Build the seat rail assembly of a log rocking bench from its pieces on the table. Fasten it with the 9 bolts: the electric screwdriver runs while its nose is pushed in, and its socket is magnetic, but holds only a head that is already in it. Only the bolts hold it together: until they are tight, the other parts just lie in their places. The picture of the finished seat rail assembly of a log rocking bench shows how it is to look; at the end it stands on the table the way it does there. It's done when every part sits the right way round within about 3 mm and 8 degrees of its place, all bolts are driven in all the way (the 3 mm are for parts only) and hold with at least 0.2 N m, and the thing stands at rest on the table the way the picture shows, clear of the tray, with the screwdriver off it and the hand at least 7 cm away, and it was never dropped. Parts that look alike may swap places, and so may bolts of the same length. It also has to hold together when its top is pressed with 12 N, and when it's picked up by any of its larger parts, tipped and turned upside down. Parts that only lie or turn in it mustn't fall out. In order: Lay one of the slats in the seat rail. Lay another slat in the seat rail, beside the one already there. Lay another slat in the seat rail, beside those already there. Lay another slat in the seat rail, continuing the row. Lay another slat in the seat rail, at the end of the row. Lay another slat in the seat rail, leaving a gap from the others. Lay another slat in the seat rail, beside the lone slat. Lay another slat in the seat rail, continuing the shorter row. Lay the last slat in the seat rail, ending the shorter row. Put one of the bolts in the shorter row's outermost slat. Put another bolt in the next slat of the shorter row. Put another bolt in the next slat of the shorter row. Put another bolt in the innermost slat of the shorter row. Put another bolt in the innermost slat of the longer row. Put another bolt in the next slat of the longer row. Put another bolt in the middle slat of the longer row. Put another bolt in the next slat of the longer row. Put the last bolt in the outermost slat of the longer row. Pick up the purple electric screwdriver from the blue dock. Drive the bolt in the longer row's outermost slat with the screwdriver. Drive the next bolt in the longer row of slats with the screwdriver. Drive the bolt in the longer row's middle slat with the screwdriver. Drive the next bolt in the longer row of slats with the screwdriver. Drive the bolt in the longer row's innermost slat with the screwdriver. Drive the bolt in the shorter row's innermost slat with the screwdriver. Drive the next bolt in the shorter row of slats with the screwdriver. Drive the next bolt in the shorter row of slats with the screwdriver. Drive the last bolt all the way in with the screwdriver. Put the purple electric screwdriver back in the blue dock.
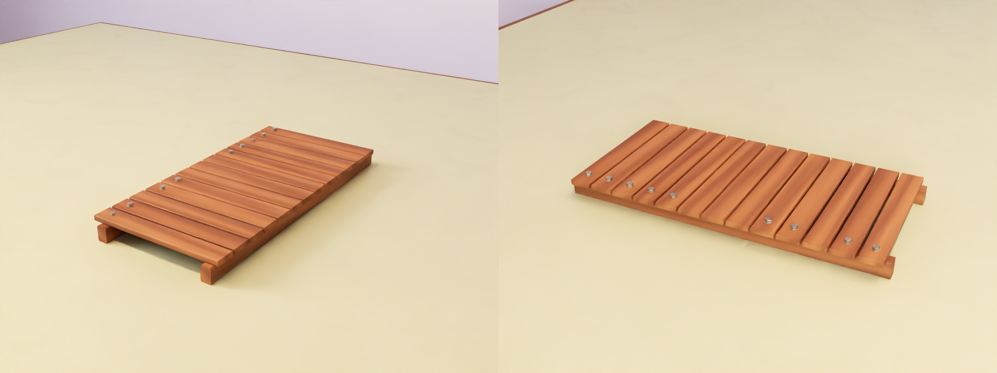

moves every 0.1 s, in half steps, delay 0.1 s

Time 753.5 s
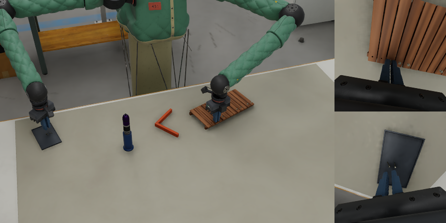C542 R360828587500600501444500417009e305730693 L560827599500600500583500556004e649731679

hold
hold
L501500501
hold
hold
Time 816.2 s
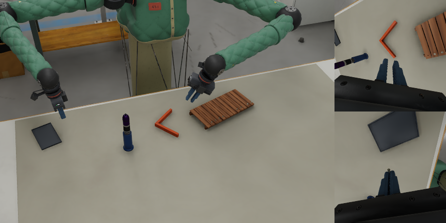C542 R386805582513599498456507590002e307735687 L523787591453588503587547489014e644732673

R575468507488436492500 L403438489476536535500
R577476512488436492500 L406450489474532533500
R577468506486436492500 L401444489471530533500
R578466504484436493500 L399450493471530533500e441562461
R575468507484438493500e525526455 L408468496473526529500
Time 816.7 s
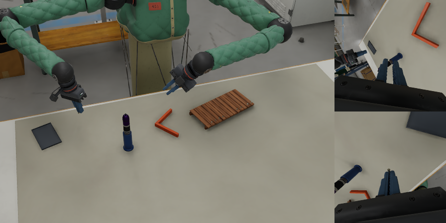C542 R407798583521598498414519547002e311738679 L496771588429571505560563451014e633744665

R574468506484438493500 L424486500478518523500
R578468507483436492500 L442504506486510515500
R580472509483436492500 L465516505493504507500
R578468507481436494500
R578468507479438494500 L499500501
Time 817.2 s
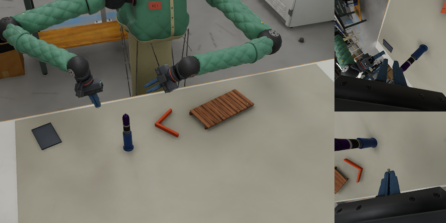C542 R427790585528596498405528487002e317744669 L478769587419558506540562433014e623754659

R577468512479438494500e534522452
R577470512479438494500
R577472509479440494500
R577474509477440492500
R578470507474438492500
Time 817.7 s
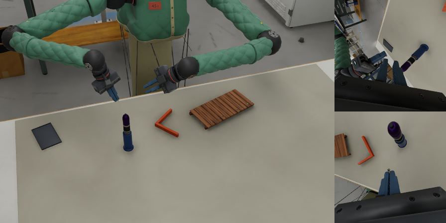C542 R447783586534594498430524432002e325749658 L477770587419558506540562433014e623755659

R577470509473438494500
R577470512474440495500e546518448
R571474509476446494500
R558476508480456495500
R536484506486472498500
